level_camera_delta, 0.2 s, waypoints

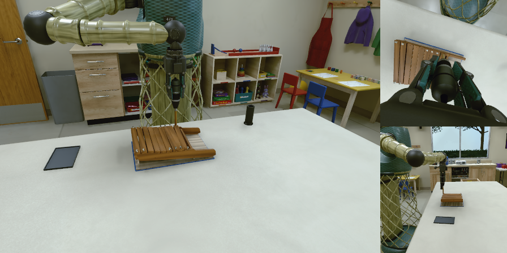R -55 302 918, 1 100 0, 96 -1 28, 35. Base. Camera 517, 1 45 89, 100 -2 0

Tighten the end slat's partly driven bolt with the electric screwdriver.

R499501501500500500490 B500500500
